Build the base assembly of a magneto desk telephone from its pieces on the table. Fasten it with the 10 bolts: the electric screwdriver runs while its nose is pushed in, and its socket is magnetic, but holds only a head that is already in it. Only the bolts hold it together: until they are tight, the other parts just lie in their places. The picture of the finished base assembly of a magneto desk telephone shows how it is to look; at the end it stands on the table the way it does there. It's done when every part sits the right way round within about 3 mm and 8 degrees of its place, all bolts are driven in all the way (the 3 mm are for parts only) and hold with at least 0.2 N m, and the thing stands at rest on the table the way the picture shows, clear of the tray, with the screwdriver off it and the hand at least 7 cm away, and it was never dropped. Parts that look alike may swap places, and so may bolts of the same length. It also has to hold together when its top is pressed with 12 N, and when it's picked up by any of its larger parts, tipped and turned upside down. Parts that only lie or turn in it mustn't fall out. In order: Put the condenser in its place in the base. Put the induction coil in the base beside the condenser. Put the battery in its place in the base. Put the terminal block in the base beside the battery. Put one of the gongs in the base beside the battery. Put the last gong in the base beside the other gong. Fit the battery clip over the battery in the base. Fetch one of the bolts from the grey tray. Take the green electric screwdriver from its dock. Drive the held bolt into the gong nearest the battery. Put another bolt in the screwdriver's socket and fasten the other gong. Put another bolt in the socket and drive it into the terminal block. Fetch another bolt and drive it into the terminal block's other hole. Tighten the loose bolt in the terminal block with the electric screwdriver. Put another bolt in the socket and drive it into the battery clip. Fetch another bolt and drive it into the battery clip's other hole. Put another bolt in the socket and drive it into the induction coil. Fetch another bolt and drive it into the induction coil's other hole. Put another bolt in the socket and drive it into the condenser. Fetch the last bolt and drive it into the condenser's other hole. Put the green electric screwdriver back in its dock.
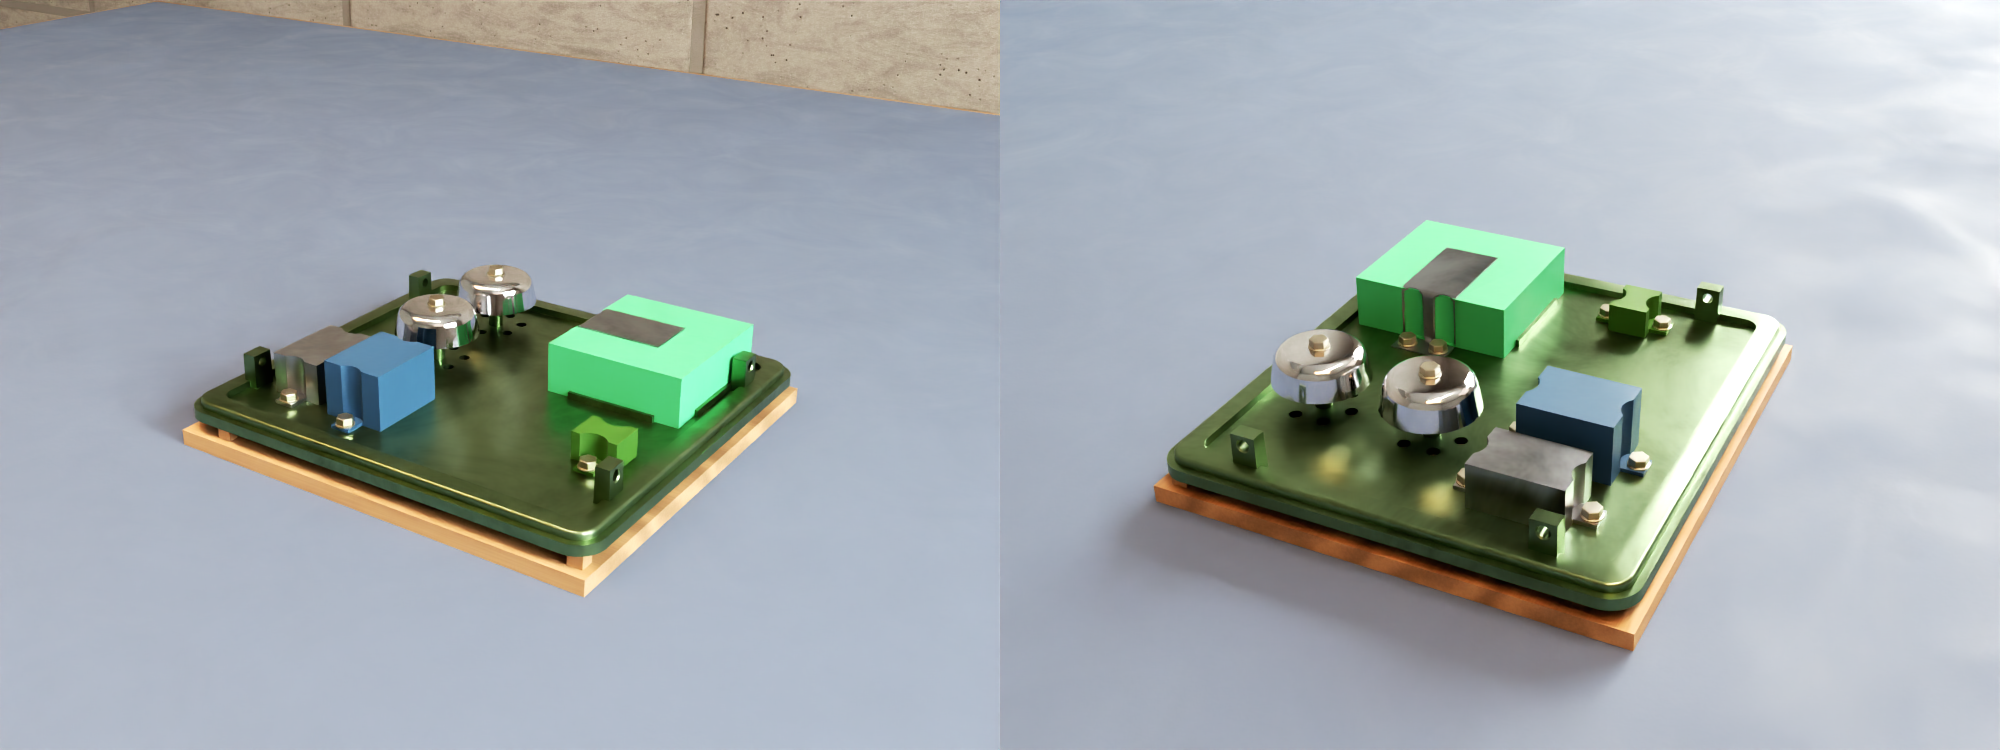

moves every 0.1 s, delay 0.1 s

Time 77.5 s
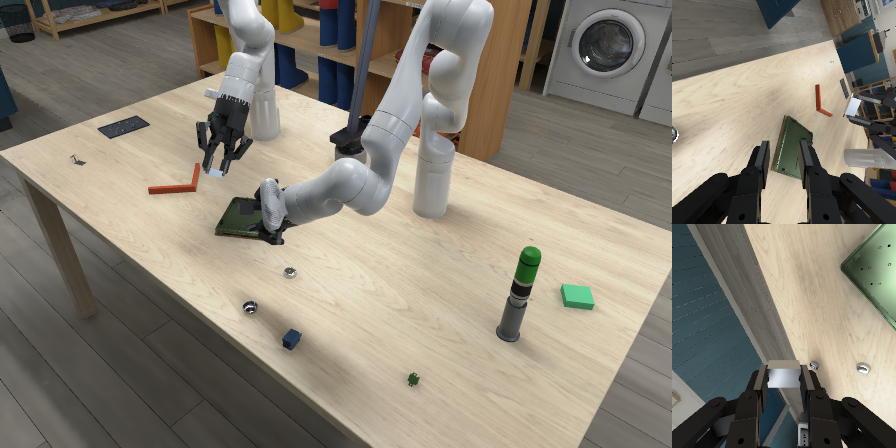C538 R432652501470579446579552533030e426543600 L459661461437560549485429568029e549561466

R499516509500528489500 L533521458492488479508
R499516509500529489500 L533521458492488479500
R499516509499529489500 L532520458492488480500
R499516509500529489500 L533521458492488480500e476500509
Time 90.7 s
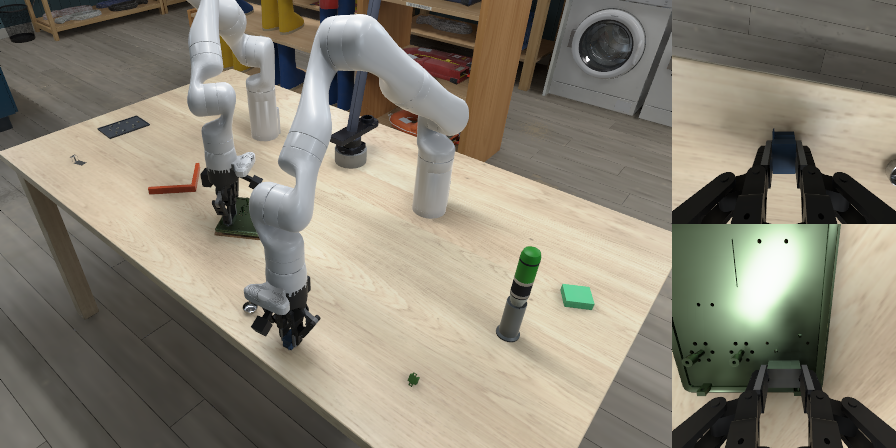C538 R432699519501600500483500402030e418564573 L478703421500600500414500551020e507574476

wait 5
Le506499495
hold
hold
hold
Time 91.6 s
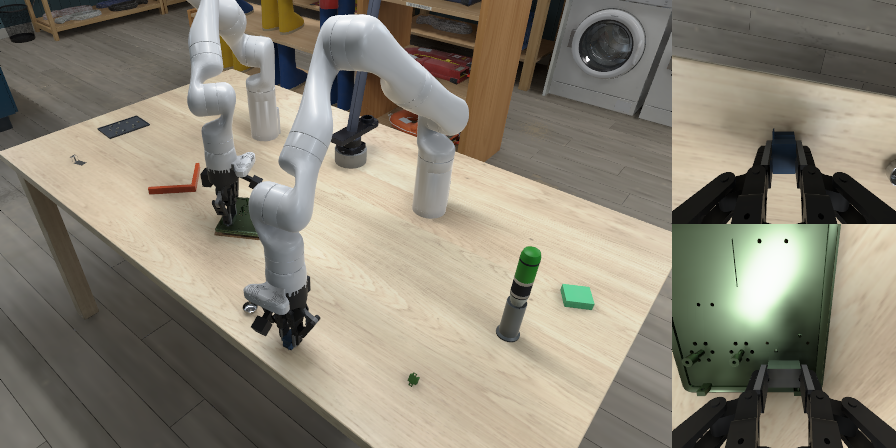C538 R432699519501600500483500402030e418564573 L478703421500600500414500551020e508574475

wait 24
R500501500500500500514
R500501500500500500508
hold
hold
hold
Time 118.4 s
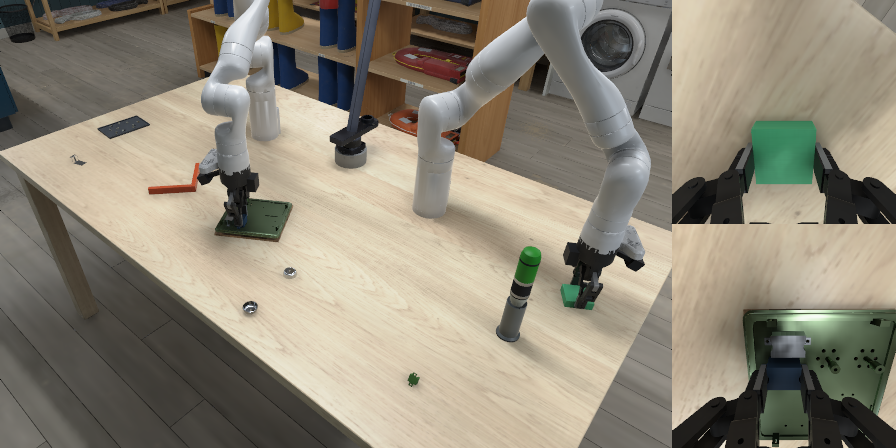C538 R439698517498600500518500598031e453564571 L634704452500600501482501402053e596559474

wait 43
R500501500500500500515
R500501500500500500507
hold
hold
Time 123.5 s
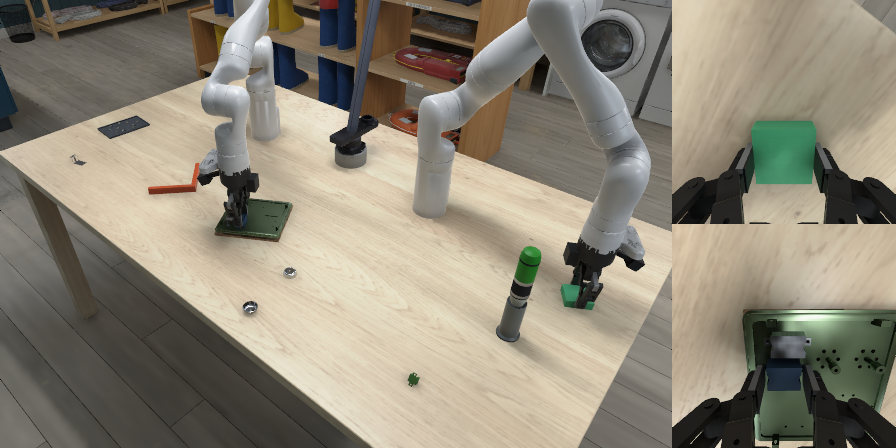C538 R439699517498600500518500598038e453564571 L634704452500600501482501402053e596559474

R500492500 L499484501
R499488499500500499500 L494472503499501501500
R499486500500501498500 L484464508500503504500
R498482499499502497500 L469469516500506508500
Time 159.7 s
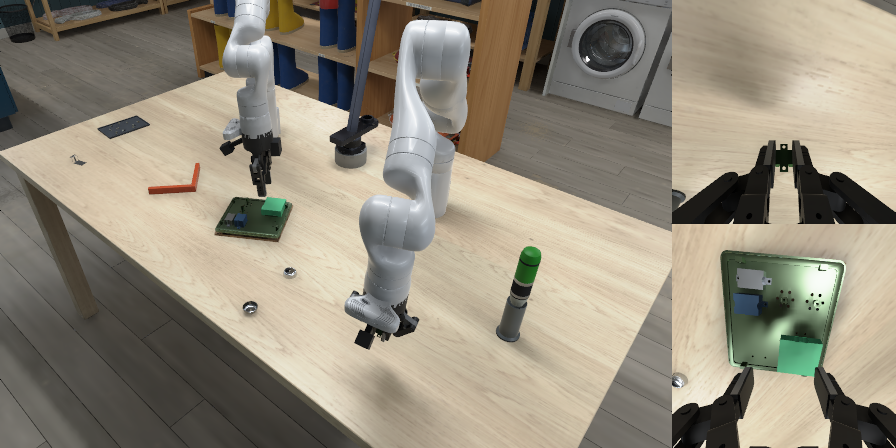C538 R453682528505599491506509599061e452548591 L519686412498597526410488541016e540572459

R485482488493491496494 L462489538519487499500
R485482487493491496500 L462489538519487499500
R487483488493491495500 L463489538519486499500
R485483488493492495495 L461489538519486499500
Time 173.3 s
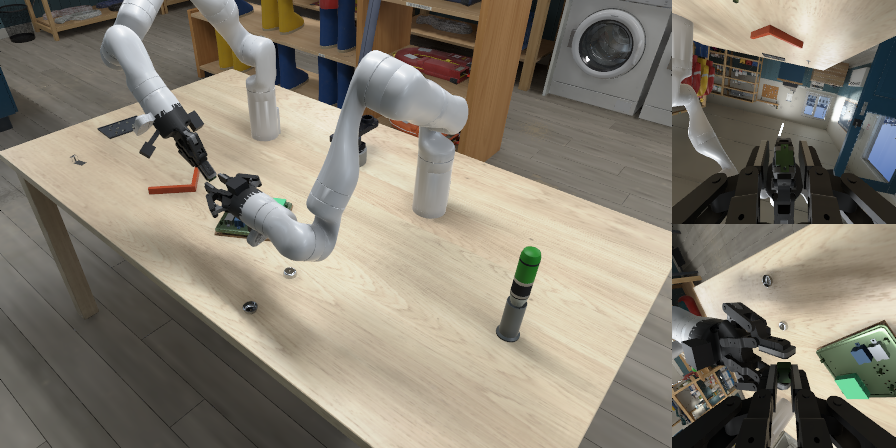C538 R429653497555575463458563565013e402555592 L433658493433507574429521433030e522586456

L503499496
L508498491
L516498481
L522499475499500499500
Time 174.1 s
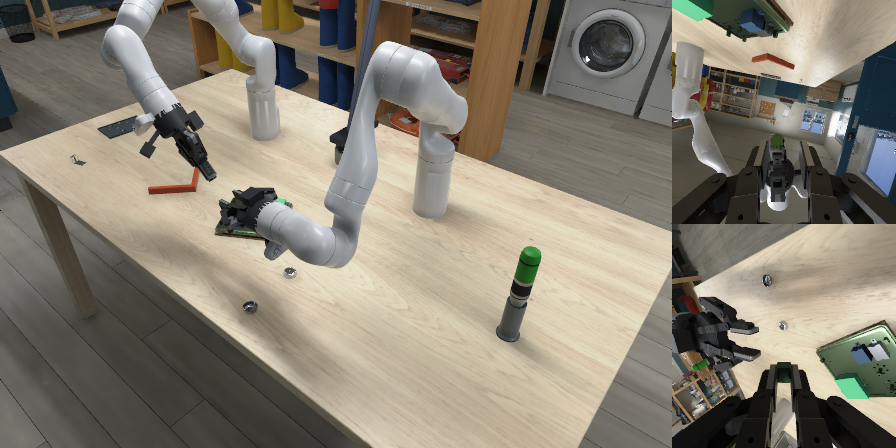C538 R429653497555575463458563566013e402555592 L444661478435524572431520431033e528581456

R505502509505507504500 L507522475476502480500
R514513511509511506500 L507523473475502480506
R520520511511513507500 L506522473475502480500
R519520511511514507500 L507523472475502479500
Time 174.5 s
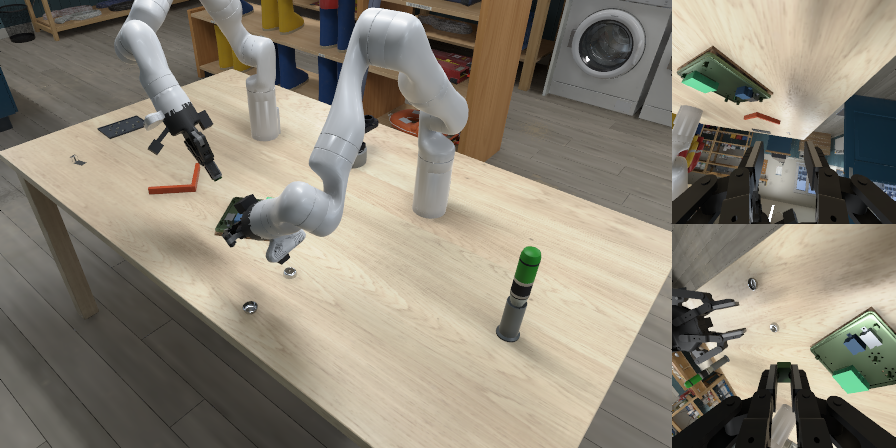C538 R432656501546581465463554576013e409551594 L448671466449563559434515427041e523570468

R517518510510513507500 L507522473475502479500
R517518510509512507500 L507522472475502480508
R516516509509511507500 L507521472475502480500
R516517509509510507500 L507522472475502480500
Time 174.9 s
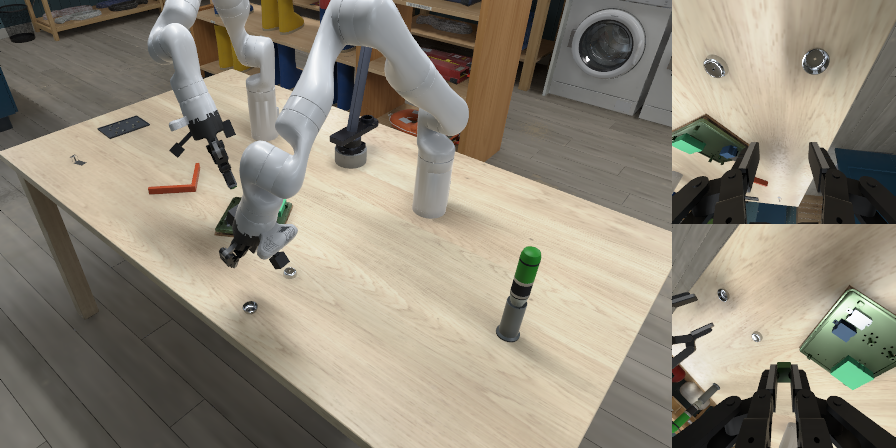C538 R439664505532590469475539588013e422548593 L452680455473591533435508424049e512565482

R515516508508510506500 L505524475477502482500
R516516509508511506500 L504530479481501484500
R515516508509511506500 L503530486487501489500
R516517508509510506500 L501528494492501494500
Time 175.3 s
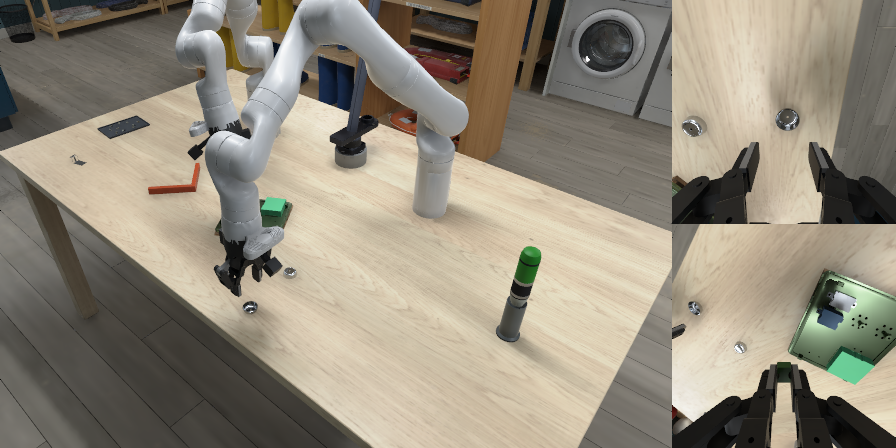C538 R446670509520595476486527595013e435548590 L454691445496600506435502424049e498568494

R516519509509511506500 L501522498
R517519510509511506500 L500516502
R518520510509511507500 L500508500
R517523510510512507500
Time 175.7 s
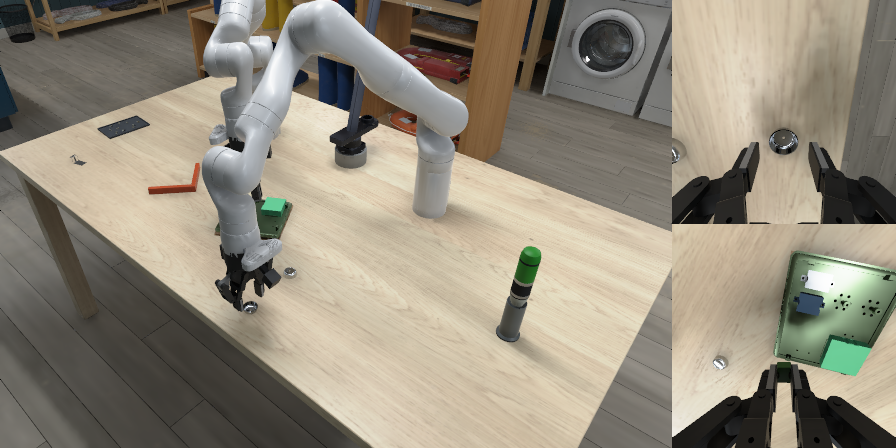C538 R453678512509599487501513599013e448551585 L454699443499600501434500425049e492573495

R517527509509511506500
R514530508508509505500
R510530506505506503500
R505528503503503502500
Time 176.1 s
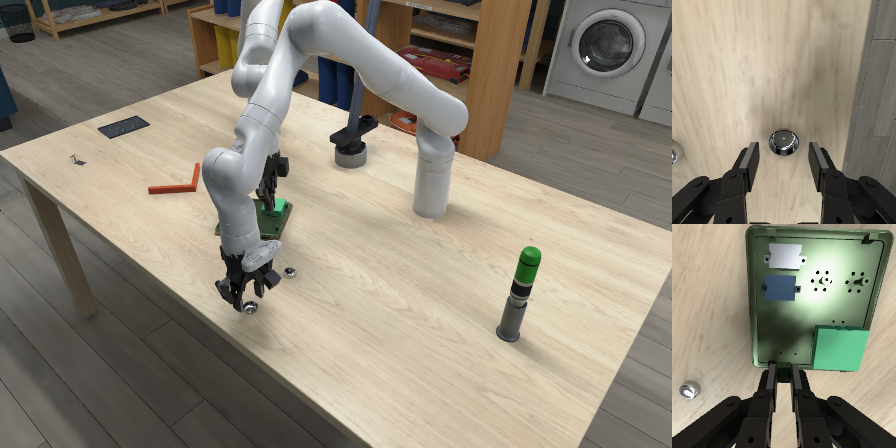C538 R459690516500600499515501599013e461559578 L454699444500600501434500425049e492574495

R501521501
R501515500
R500507499
hold
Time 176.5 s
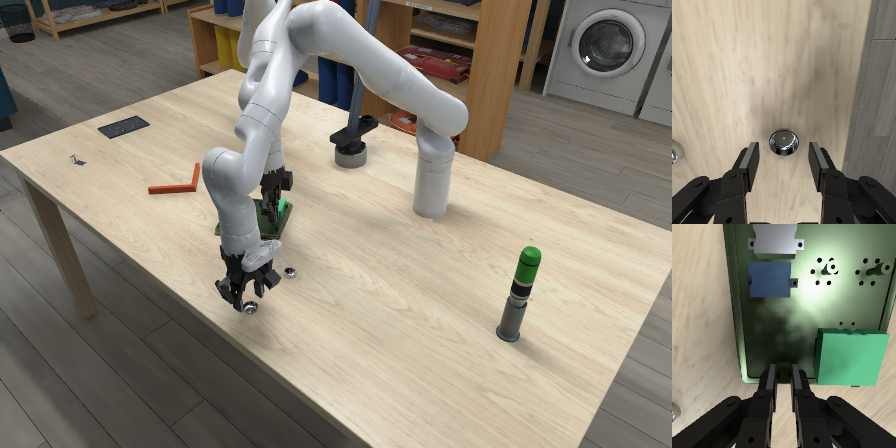C538 R460698516499600500516500599013e464564574 L454699444499600501434500425049e492574496

hold
hold
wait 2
R500500500500501500500
hold
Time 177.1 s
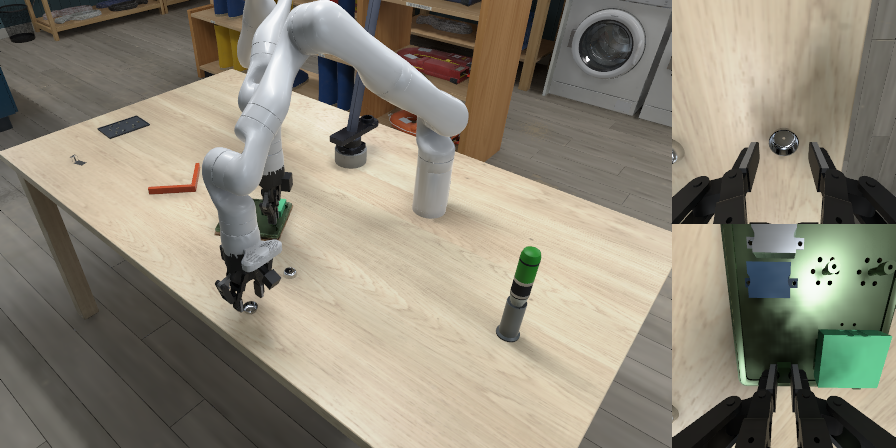C538 R460698516499600500516500599013e464565573 L454699444499600501434500425049e492574495

hold
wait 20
L500501500
R501500500 L500504500
R501501500 L500507501
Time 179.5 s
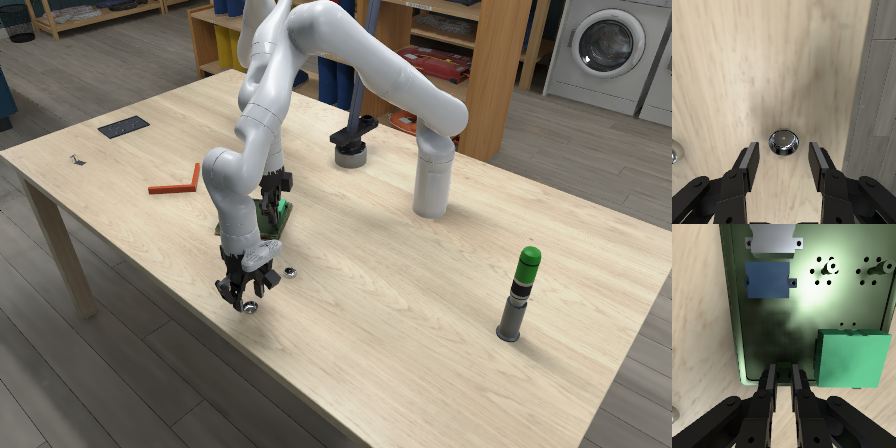C538 R460698516499600500517500599013e464565573 L454699444499600501434500425049e492574495

L500508501
R500502500 L500507500
R500502500 L500505500
L501504500
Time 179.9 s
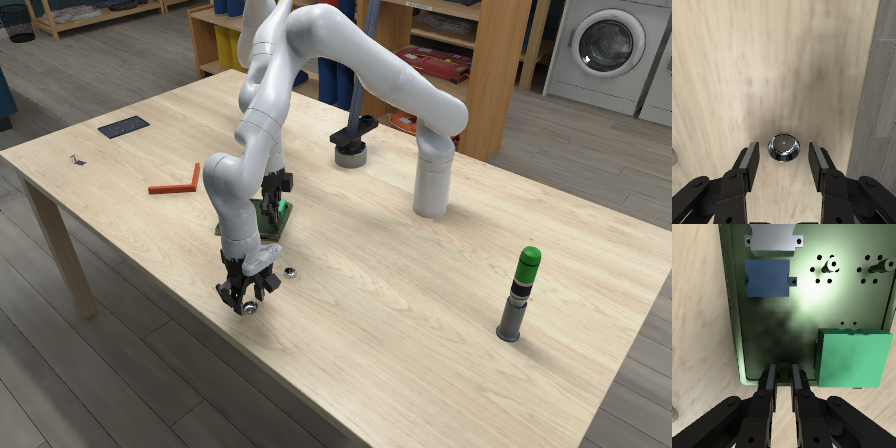C538 R460698516499600500517500599013e464565573 L454702444500600501434500425049e491575495

R500502500 L500502500
R500502500 L500501500500500500460
R500502501 L499500500500500500460
L499500500500500500460
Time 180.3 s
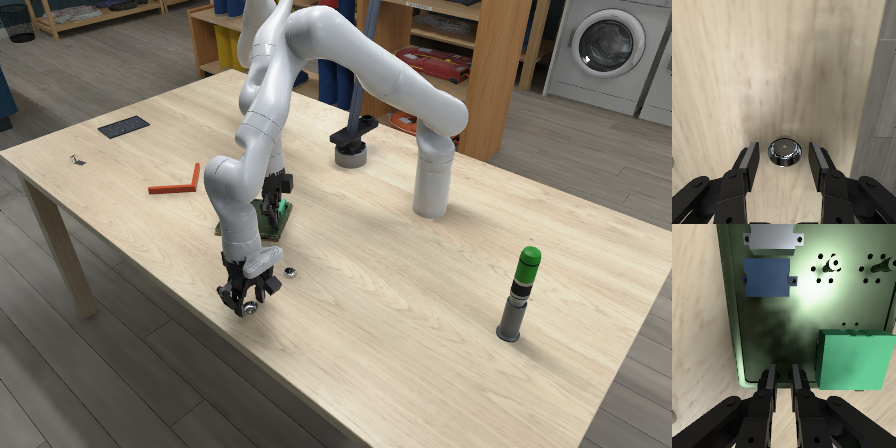C538 R460699516499600500517500599013e464565573 L454703444500600501434500425049e491576495

hold
L501501500500500500468
hold
R500501500
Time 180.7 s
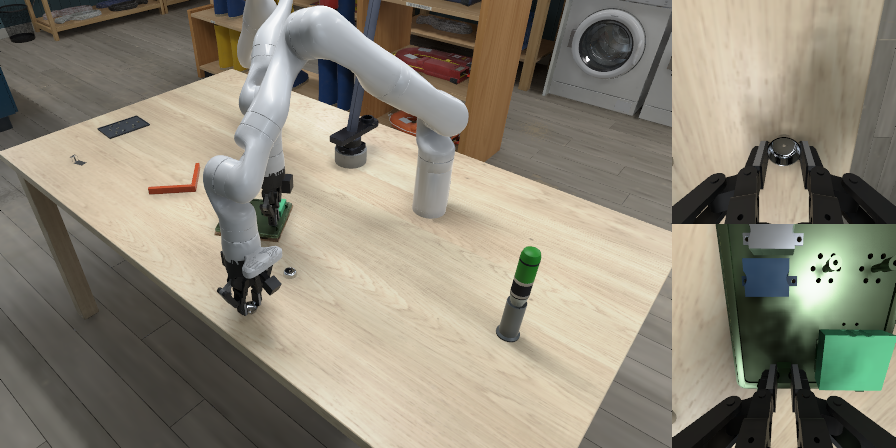C538 R460699516499600500517500599013e464565573 L454703444499600501434500425031e491576495

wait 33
R500501500500500500515
R500501500500500500509
hold
hold
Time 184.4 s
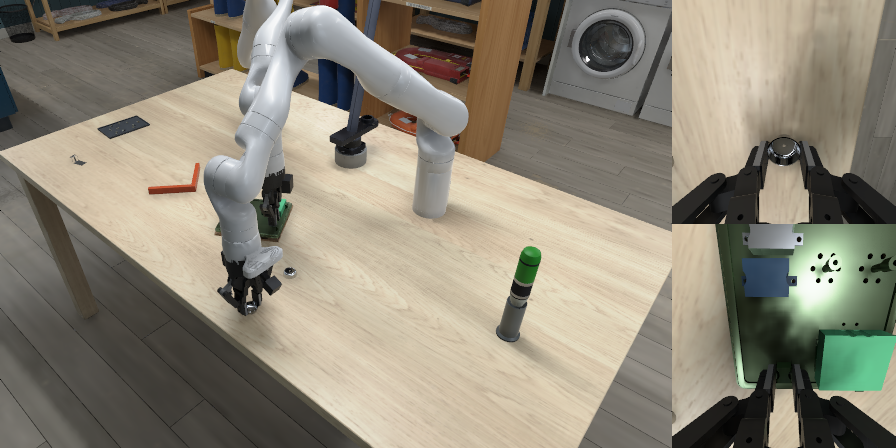C538 R460699517499600500517500599027e464565573 L454703444499600501434500425031e491576494

hold
hold
R500499500 L500500500
R500493500 L500494500
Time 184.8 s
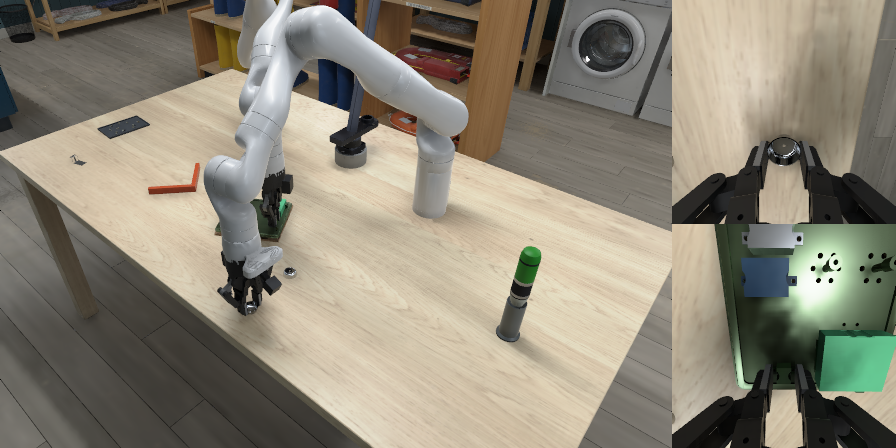C538 R460700517499600500517500599022e464565573 L454703444499600501434500425031e491576494

R500485500 L499486500
R498474498500502497500 L496473504501501504500
R495467498502504494500 L494467510504501508500
R486469497503510487500 L492468518508502514500
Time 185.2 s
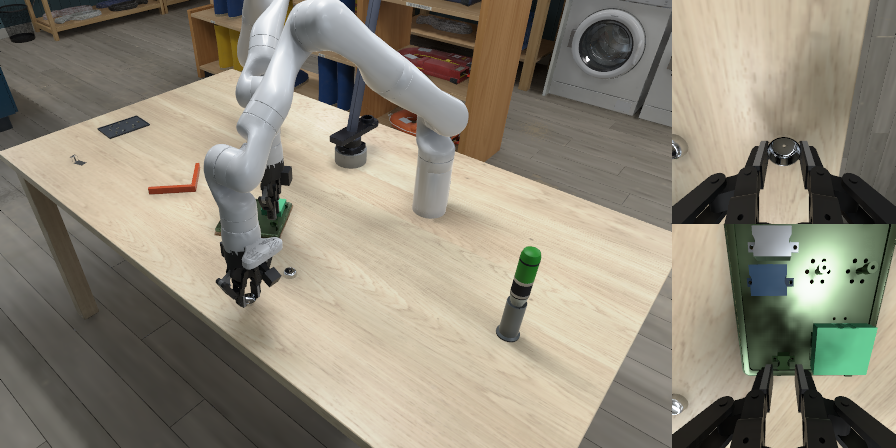C538 R460694517500600500518500598022e463562575 L454698444498600502434500425031e493572496

R482475496504515480507 L490473524511503520500
R476481496505519476500 L488477526511504522500
R480481494505519474500 L488479526511503522500
R478483495505519474500 L488480525511503522500
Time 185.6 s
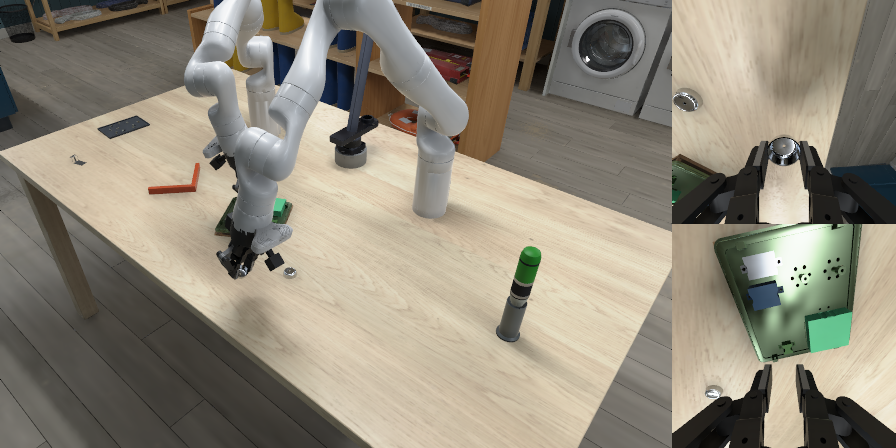C538 R453681515529596502538486592030e445559575 L449685455471594517432491428031e508561491

R478484494505519475506 L490481523511503521500
R477483494505519475500 L490482523511503521500
R478484495505519474500 L489482523511503520500
R476483495505519474500 L490483523511503520500
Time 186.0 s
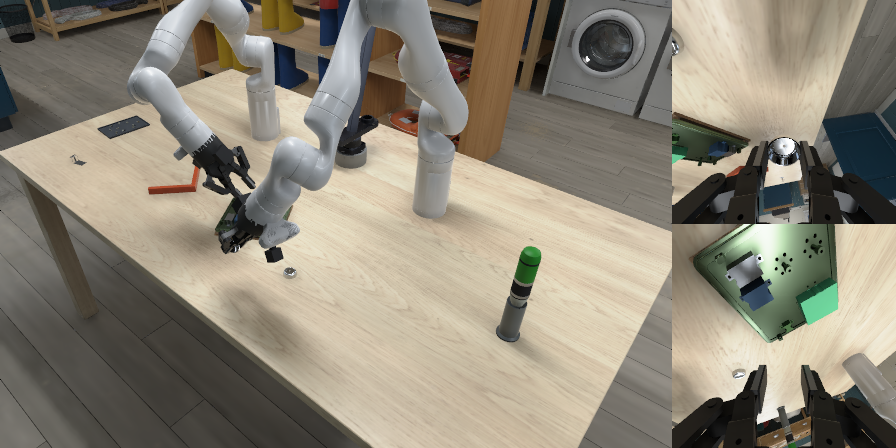C538 R444674513560580496552464577035e423563573 L445677465446578531433482428031e523558482

R477484495505519474505 L490482524511503521500
R477483493505519474500 L490482525511503522500
R476484493505520474500 L489481525511503522500
R476484493504520475500 L489480526512504523500
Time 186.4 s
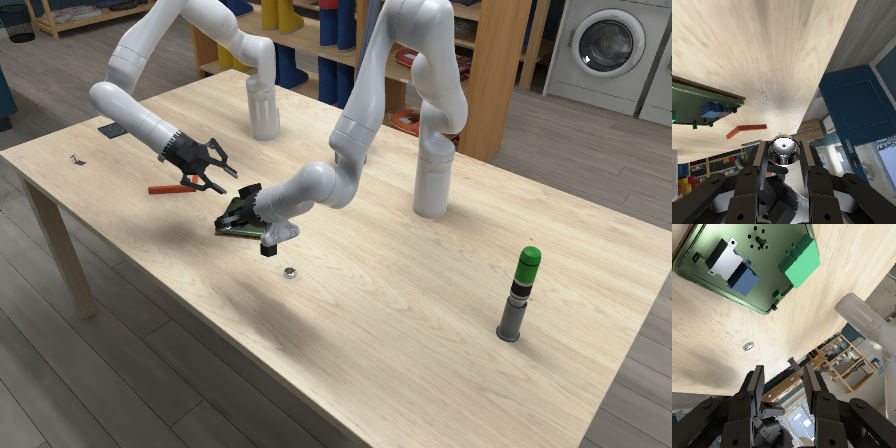C538 R434667510581555482554440559040e402570574 L440670475428554544436473428031e534562470

R476483494504519475508 L489479527512504524500
R476483494505519474500 L490480526512503524500
R475483494505519475500 L490480524512503523500
R478485494504518477500 L492483521511503520500
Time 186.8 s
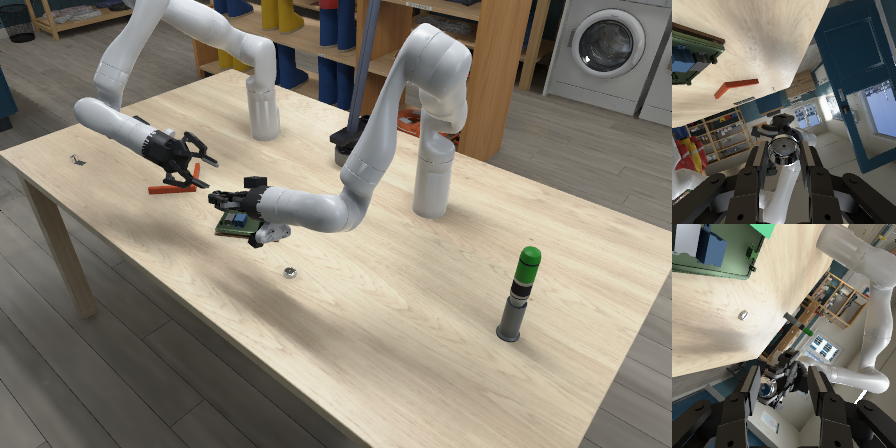C538 R425660508588527461543419540048e386577578 L436661486419521554442465426031e541575456

R483486493503516479500 L494486517509502516500
R497492489502512484500 L496490512506501511500
R509496486502507491500e501506494 L497493508504501508500
R515499488501503496500 L498496504
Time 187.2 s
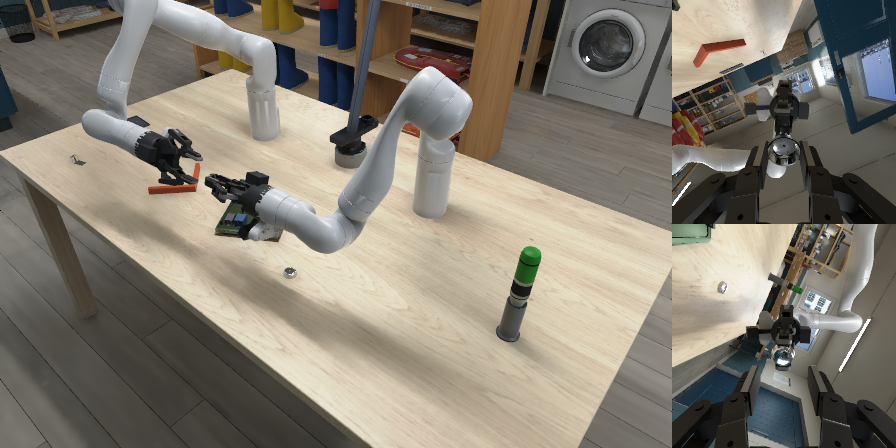C538 R420655504583507444528408529048e377582582 L434655493418498558448462424031e541590447

R510500492
R504501496
R503500498
hold
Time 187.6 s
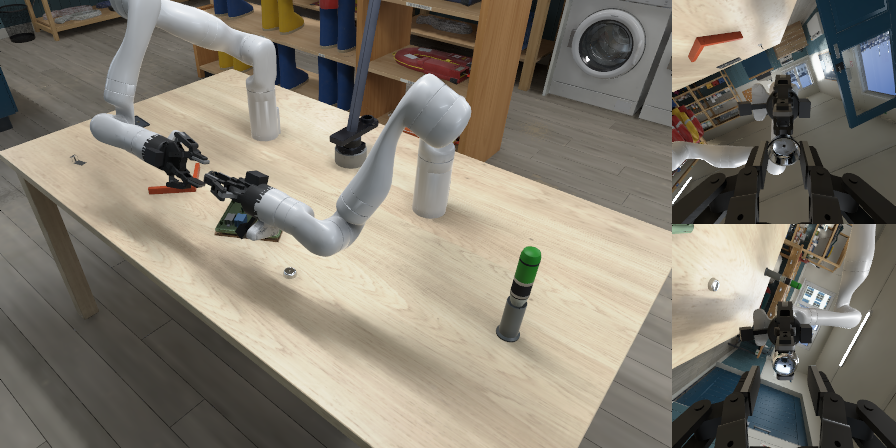C538 R424655501582506443526408528048e379582579 L433655493419495558448461424031e541593446

R500500500
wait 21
R503500497500500499500
R508499494500499499500
R511500493500499499500
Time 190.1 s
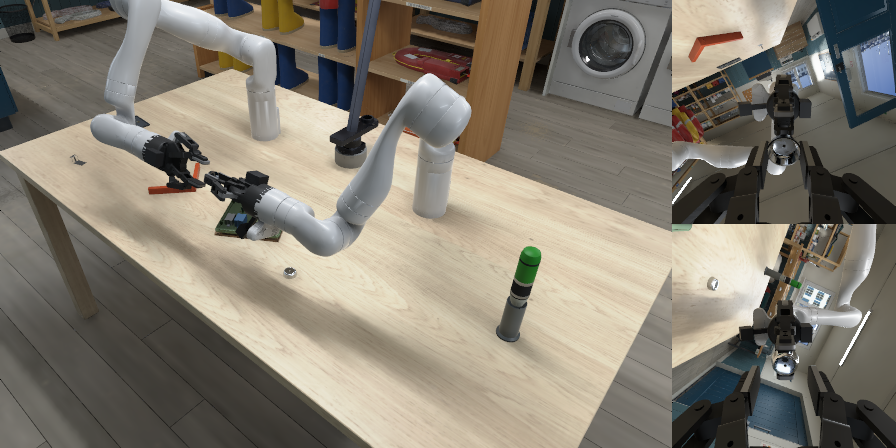C538 R424655500582506443526408528048e380583579 L433655493419496558448461424031e541592446

R509500493
R507501495
R507500496
R505500497
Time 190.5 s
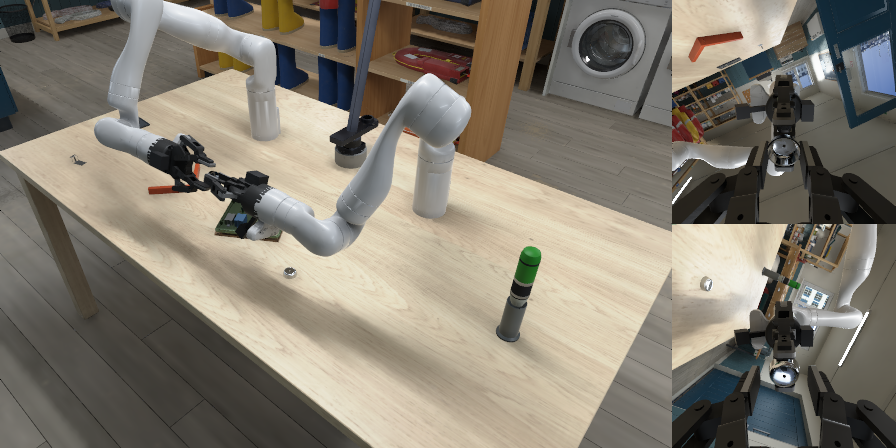C538 R429655497582505444525407529048e381584577 L433655493419496558448461424031e541592446

R503500497
hold
R501500499500500500460
R500500500500500500460
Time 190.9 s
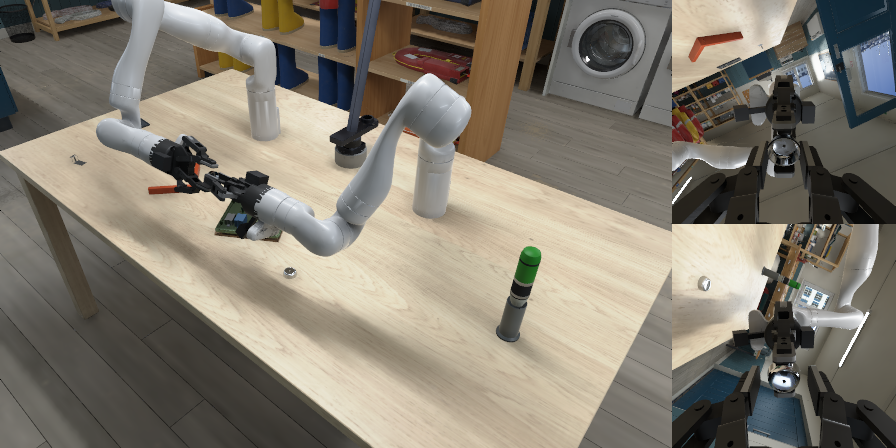C538 R430655496582505443525407528048e382583577 L433655493419496558448461424031e541592446

R500500500500500500460
R500500500500500500460
R500500500500500500490
R500500500500500500490
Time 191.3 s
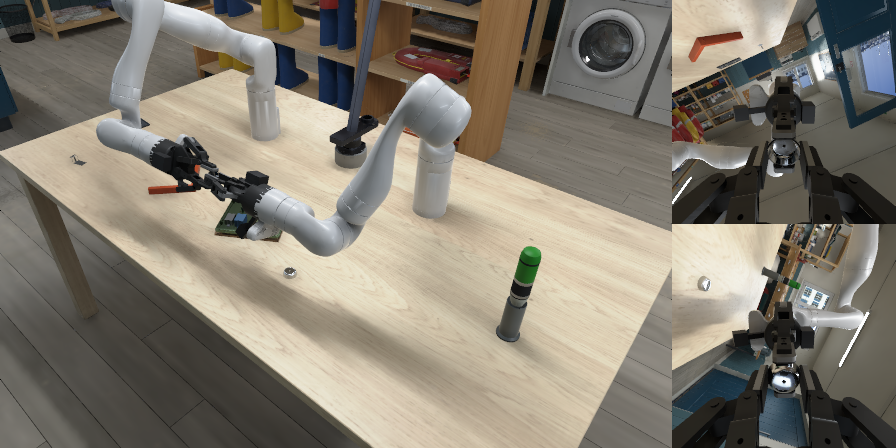C538 R430655496582505444525407529031e382584577 L433655493419495558448461424031e541593446

R500500500500500500490
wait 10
Re481504514
hold
hold
hold
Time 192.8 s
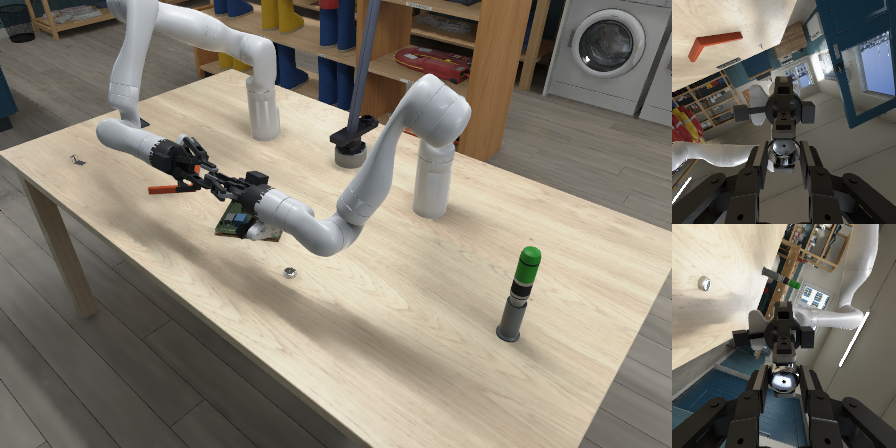C538 R430655496582505444525407528031e377584580 L433655493418495558448461424031e541593446

hold
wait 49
L500500500500500500514
hold
hold
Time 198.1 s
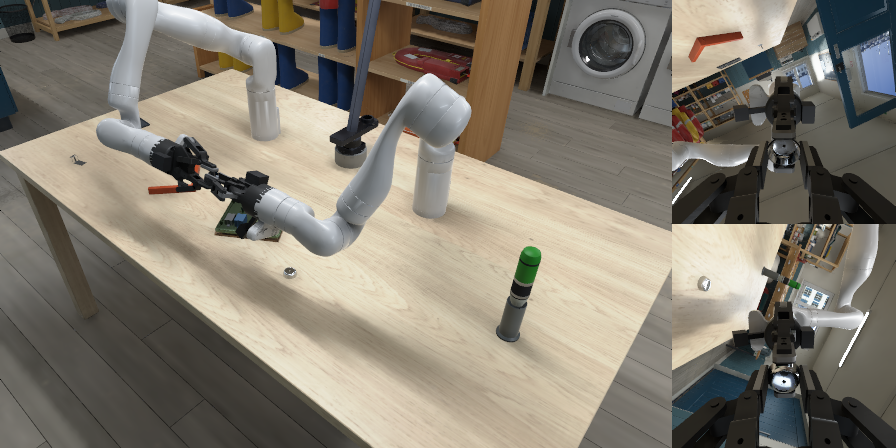C538 R430655496582505444525407529031e377584580 L433655493419496558448461424032e541592446

hold
hold
R497501504500500501500 L505500497
R493502509501500503500 L512501493500500500504
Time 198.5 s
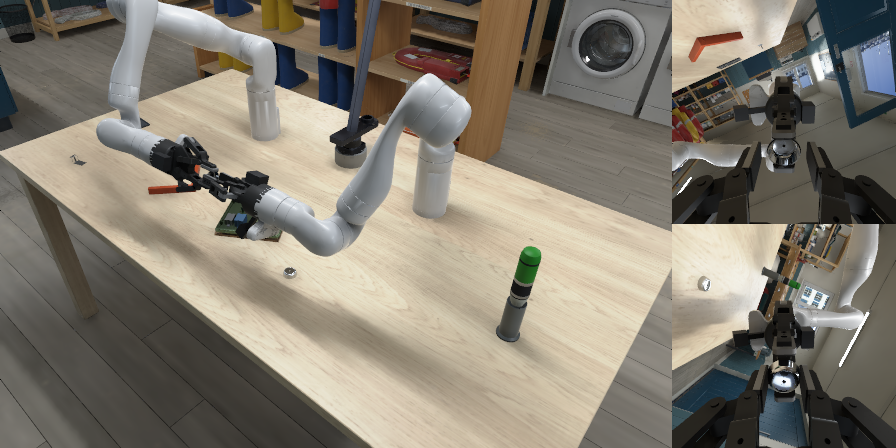C538 R430655496582505444525407528031e377584580 L433655493419496558448461424045e541592446

R494507514505500508500 L522503484499501500500
R501512518510499514500 L531504478498502499500
R508516522513499519500 L532509479490506497500
R508519525515499523500 L526515486480512494500
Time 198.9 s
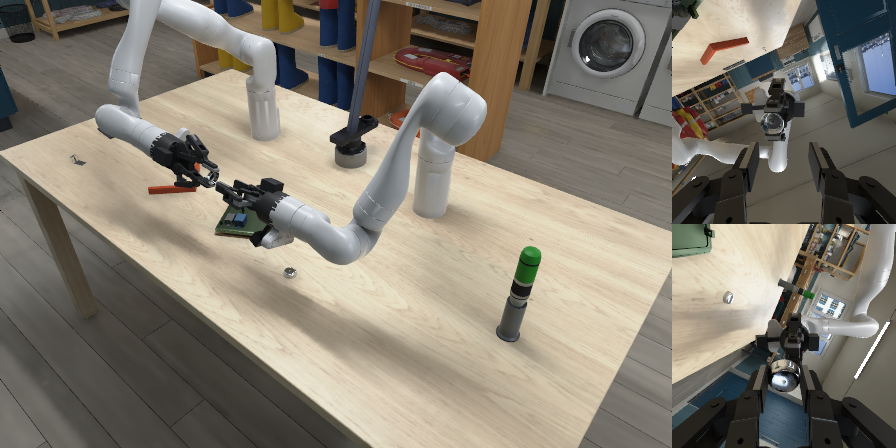C538 R429659503581521445538410520031e380577583 L444657486419498559446460426049e547591445

R509521527517499525500 L519518492474516492500
R509521527517499526500 L517520493472517490500
R509520526517499526500 L516519494472518490500
R508519526517499526500 L515519494472518490500
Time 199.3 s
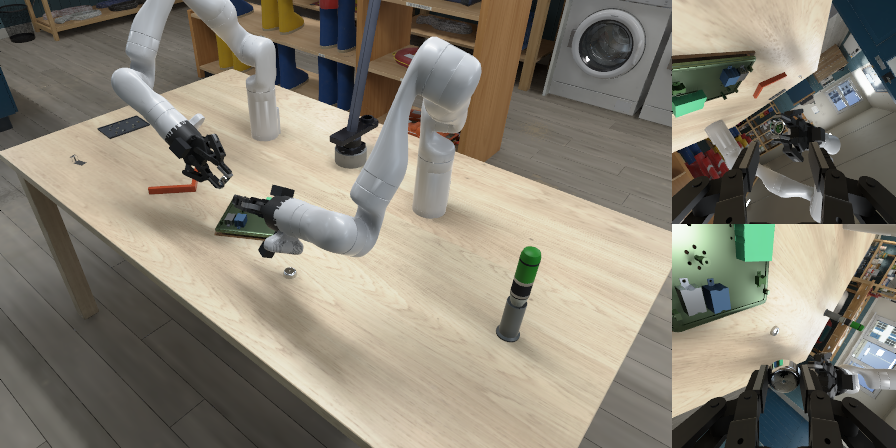C538 R433667514567559455567425502031e399559588 L452664482435530570428446457049e545579452

R508517525516499524500 L515520494472518490500
R506516523514499522500 L516519493471517490500
R506515520513499520500 L516519492471517490500
R506513518512500518500 L516519493471517490500
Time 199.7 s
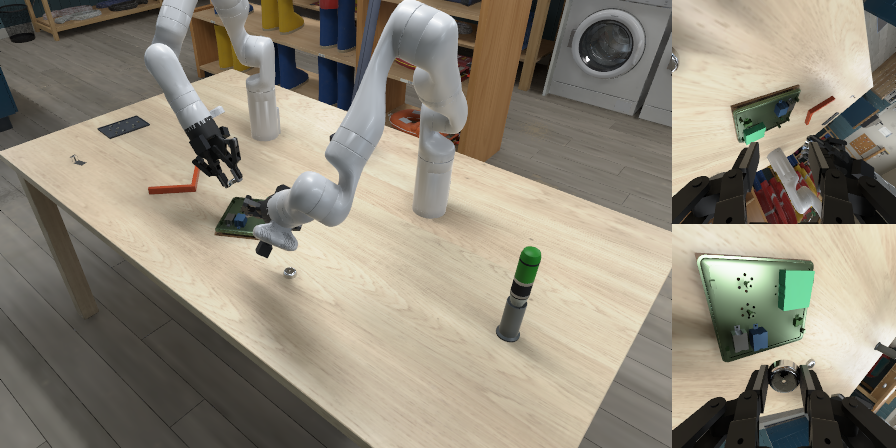C538 R436674523547583470585448490031e421548593 L458672480456561566416446493049e536567464

R506512517511500517500 L516519493471517490500
R506513517511499516500 L517518492471517490500
R506514516511499516500 L517518492471518490500
R506516516511499516500 L516518492471518490500
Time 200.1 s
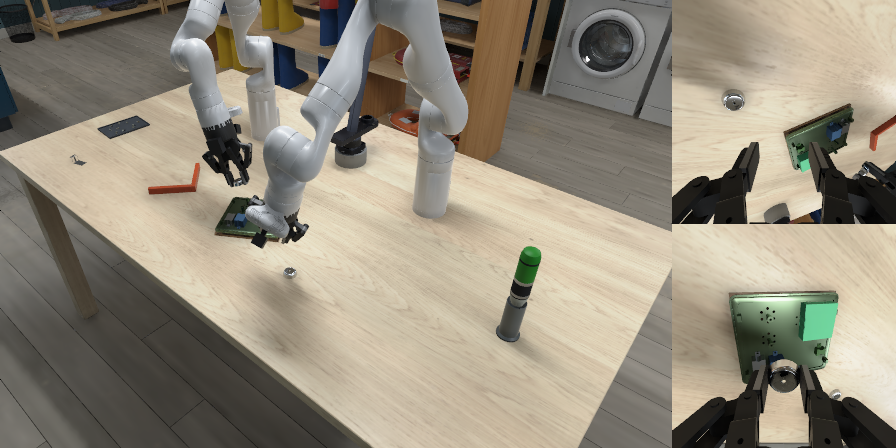C538 R438679531526595484595472485031e437546593 L466680477479588543413463532049e528557480

R506521516510499515500 L514520492473516491500
R505527515509500514500e548518483 L513525493475514492500
R504530511507500510500e545522479 L509528495481511494500
R503528506504499506500 L504528498489507497500
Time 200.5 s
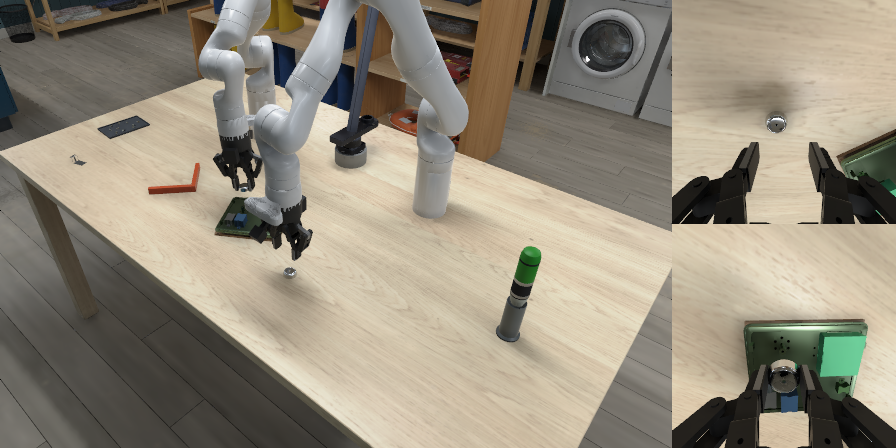C538 R440689538504600499598496483031e454550589 L473691473498600508422494562049e519552495

R501522502e516515485 L501523499495503498500
R501515501 L501517502
R500508500 L499508501
L500504501499500500500
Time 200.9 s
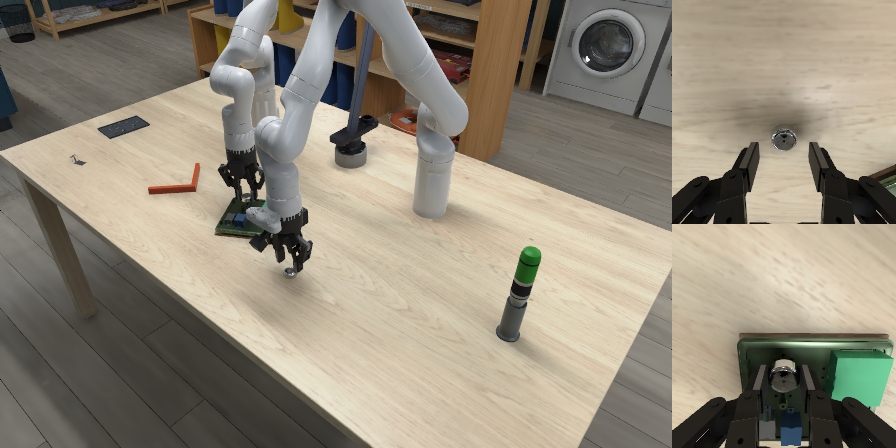C538 R441697538500600501599500483031e463556583 L473699473501600501424500565049e512555497

hold
hold
hold
hold
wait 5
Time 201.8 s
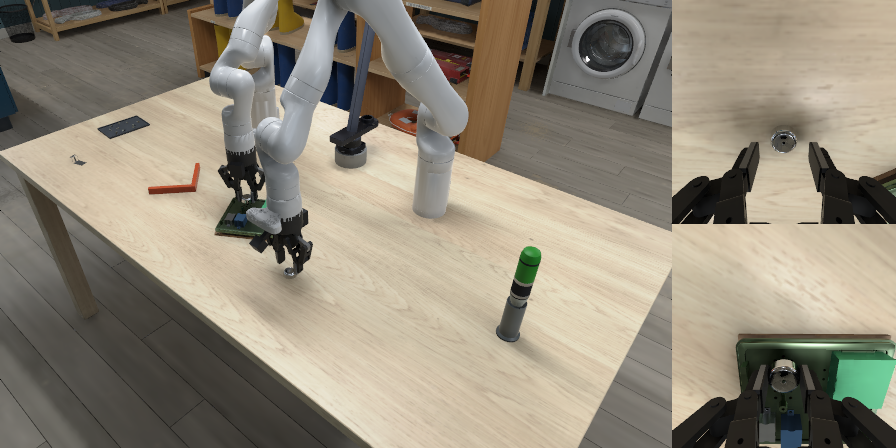C538 R441697538500600501599500483031e463557582 L473699473501600500424500565049e511555498

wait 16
L500501500
R500500501 L500505500
R500501501 L500509500500500501500
L500509500
R500501500 L500507499
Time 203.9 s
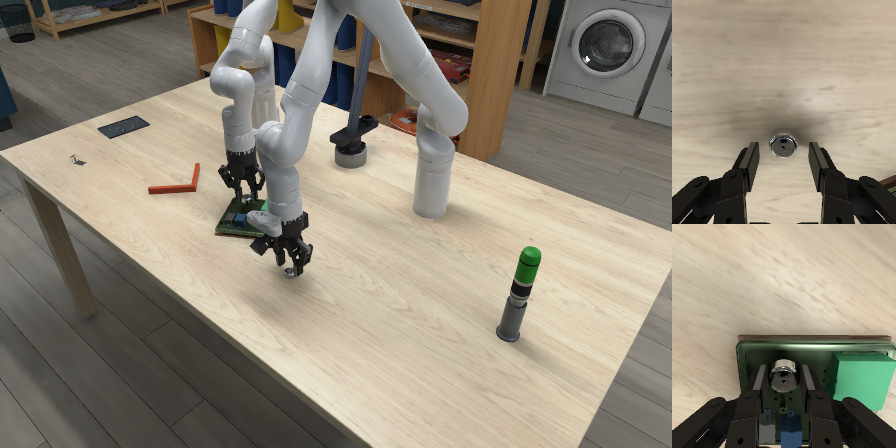C538 R441698539500600501599500483031e463557582 L473702473500600500424500565049e510556497

R500502500 L500506500
R500503500 L500505500
R500503500
R500502500 L500501500500500500460
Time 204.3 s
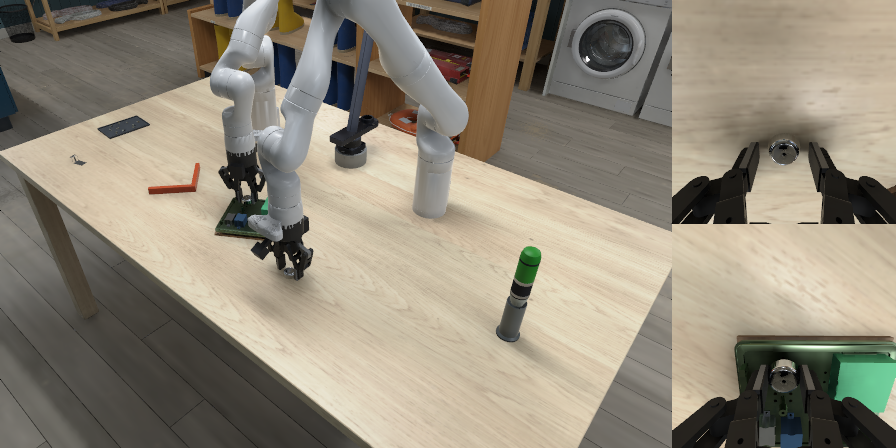C538 R441698539500600501599500483031e463557581 L473704473500600500424500565049e509558496

L500501500500500500460
L500500500500500500460
L500500500500500500460
hold
